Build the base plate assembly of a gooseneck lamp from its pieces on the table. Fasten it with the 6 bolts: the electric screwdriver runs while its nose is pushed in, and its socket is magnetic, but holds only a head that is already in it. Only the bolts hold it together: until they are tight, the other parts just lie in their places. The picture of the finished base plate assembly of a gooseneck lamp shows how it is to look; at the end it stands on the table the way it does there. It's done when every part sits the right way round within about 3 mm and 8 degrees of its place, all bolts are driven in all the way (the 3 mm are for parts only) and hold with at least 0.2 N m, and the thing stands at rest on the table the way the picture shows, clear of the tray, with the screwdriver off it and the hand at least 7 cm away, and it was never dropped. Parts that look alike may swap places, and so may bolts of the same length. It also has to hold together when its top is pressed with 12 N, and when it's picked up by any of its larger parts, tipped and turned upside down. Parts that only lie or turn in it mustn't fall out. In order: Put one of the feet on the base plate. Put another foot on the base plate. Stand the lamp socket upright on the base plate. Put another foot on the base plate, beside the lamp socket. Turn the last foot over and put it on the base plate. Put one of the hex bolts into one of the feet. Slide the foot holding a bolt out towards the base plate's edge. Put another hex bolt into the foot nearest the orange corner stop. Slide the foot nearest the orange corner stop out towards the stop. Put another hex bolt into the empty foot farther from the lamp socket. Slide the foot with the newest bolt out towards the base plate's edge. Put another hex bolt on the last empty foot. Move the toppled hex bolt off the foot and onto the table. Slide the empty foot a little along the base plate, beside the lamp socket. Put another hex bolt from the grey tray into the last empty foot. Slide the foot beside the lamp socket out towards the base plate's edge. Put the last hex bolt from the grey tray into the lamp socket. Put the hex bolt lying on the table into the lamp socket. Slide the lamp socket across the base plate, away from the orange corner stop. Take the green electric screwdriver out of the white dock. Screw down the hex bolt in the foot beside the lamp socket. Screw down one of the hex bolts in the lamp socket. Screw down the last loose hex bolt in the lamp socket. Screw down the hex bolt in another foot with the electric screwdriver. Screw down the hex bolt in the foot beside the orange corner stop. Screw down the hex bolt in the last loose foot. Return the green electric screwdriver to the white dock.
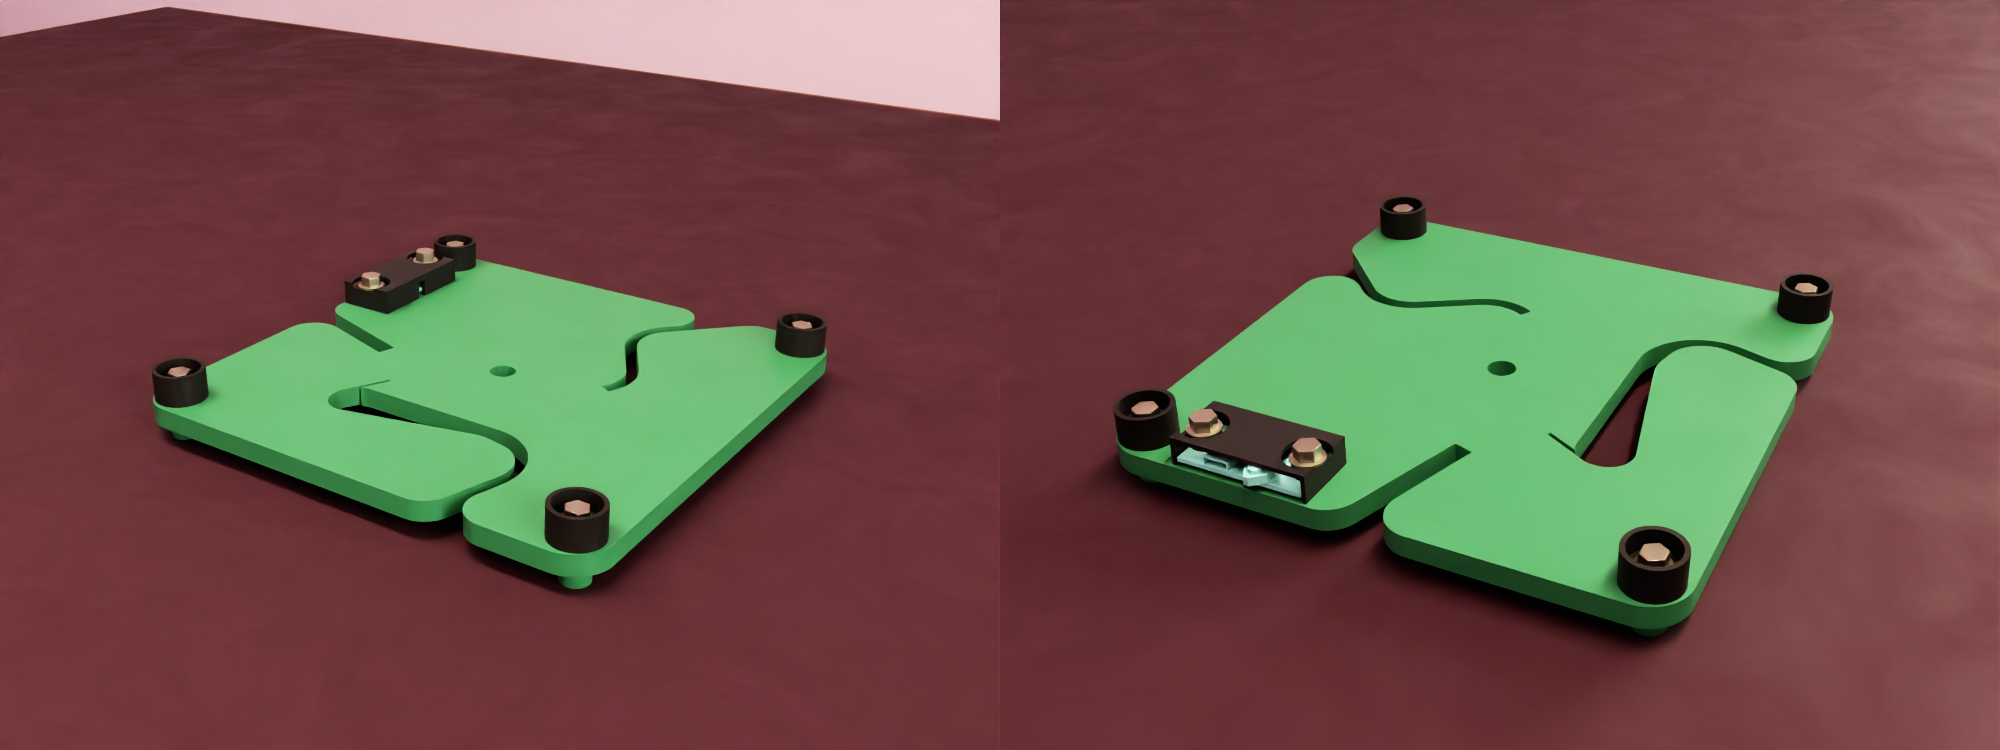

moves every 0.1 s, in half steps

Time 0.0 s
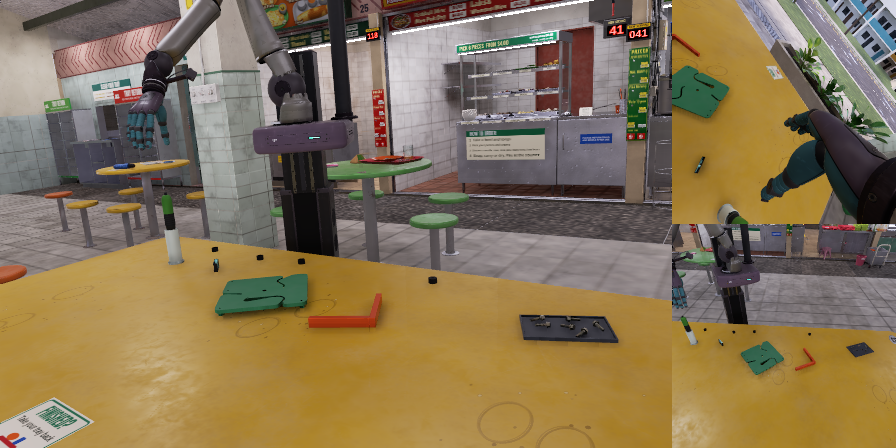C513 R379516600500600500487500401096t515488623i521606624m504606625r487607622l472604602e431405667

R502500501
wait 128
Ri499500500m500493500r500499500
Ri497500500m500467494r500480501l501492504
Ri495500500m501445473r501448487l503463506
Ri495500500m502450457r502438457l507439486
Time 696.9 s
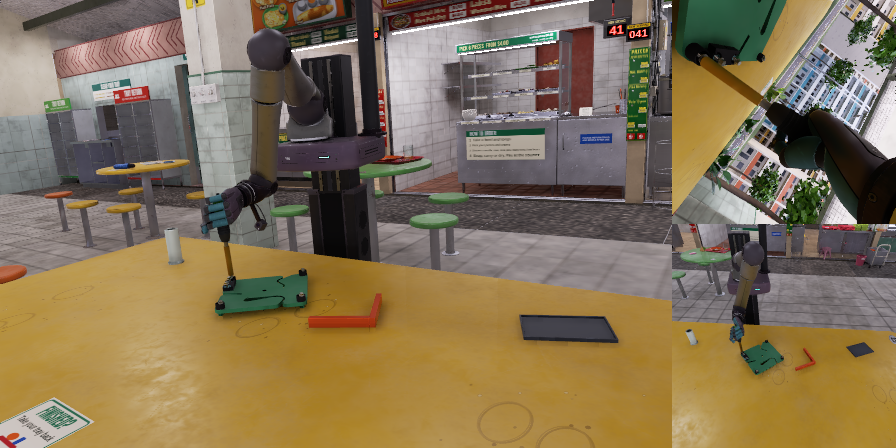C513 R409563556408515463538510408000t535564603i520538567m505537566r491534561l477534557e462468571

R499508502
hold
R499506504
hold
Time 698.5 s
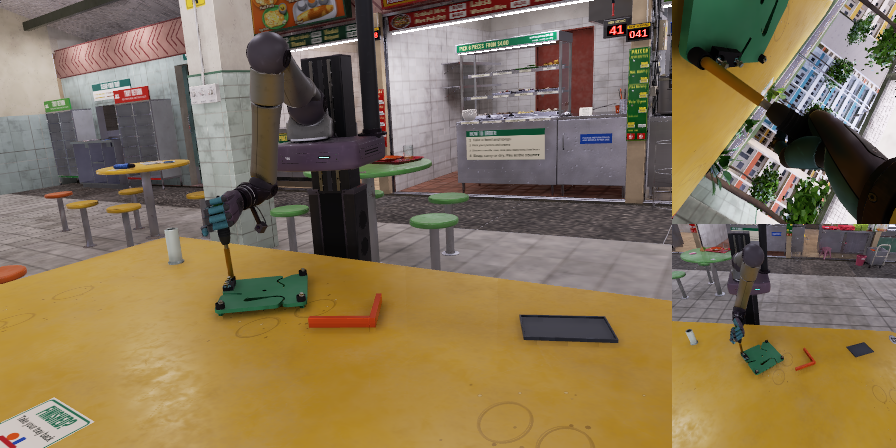C513 R409565556408515463538510408000t535564603i520539567m505538567r491535561l478534557e462470571

hold
hold
Rm500507493
hold
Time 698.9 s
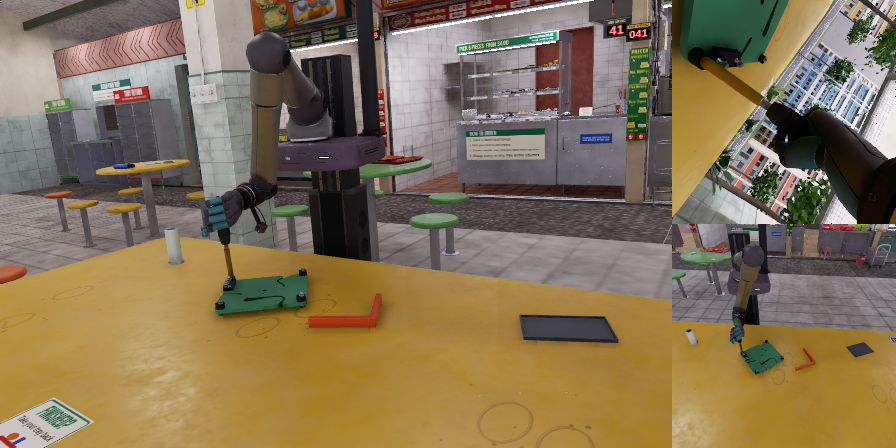C513 R409565556408515463538510408000t535564603i520539567m506538566r491535561l478534557e462470571

Rl500508492
hold
hold
R498504503
R498506503i501506491
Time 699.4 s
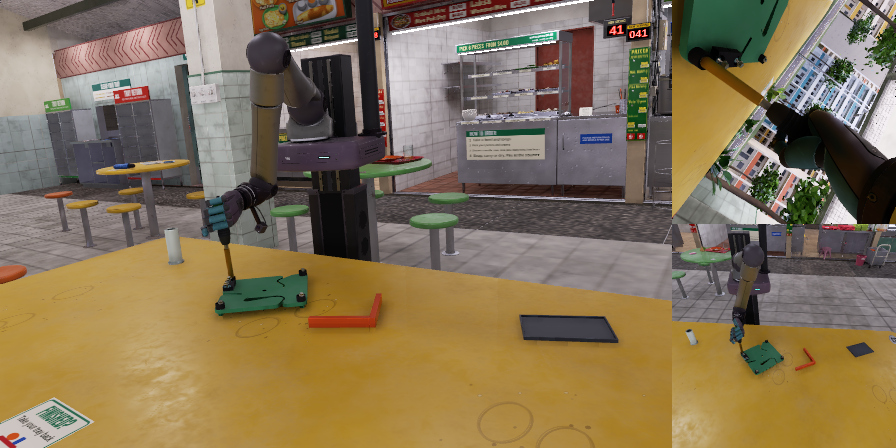C513 R409565556408515463538510408000t535564603i520539567m506538566r491535561l477534557e462470571

hold
hold
hold
R499506504
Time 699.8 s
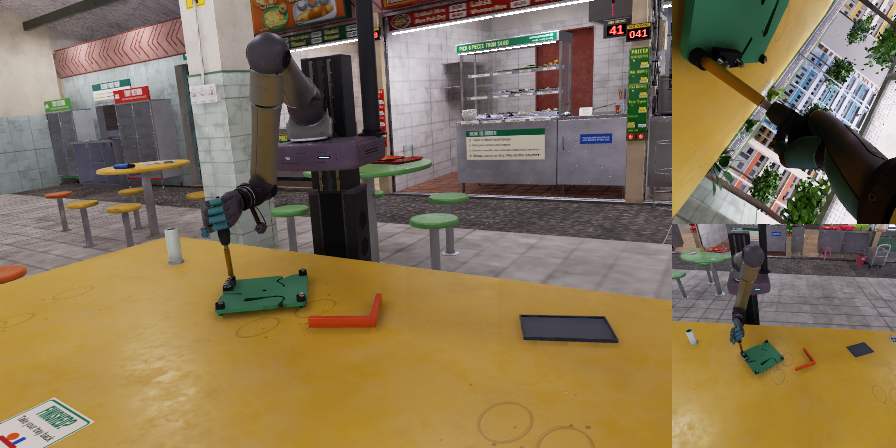C513 R409565556408515463538510408000t535564603i520538567m506538566r491535561l477534557e461470571

hold
hold
Ri501507492
R498506503
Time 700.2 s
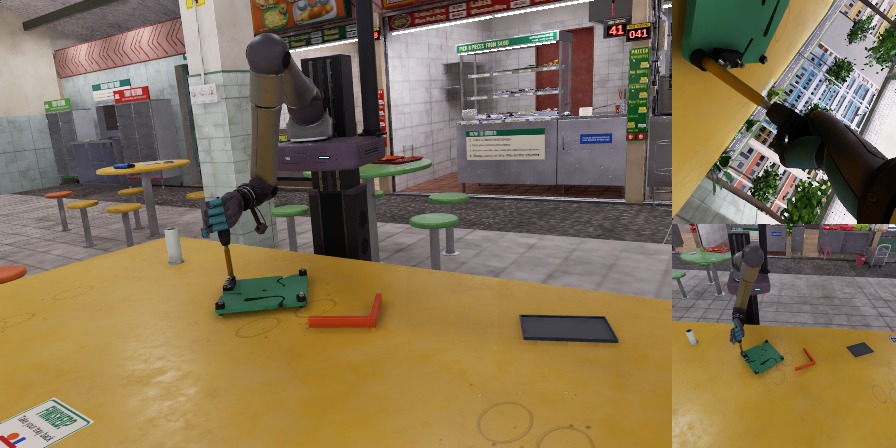C513 R409565556408515463538510408000t535564603i520538567m506538566r491535561l477534557e461471570

hold
hold
hold
R499506504
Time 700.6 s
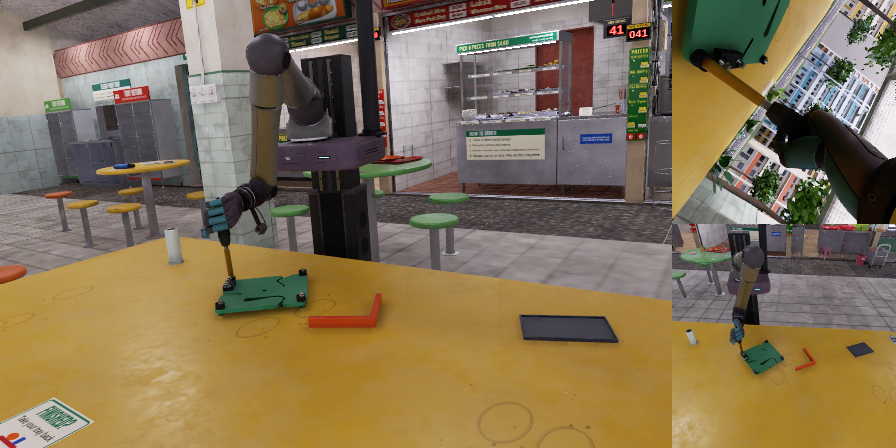C513 R409566556408515463538510408000t535564603i520539567m506538566r491535561l477534557e461471570

hold
hold
hold
R499506504
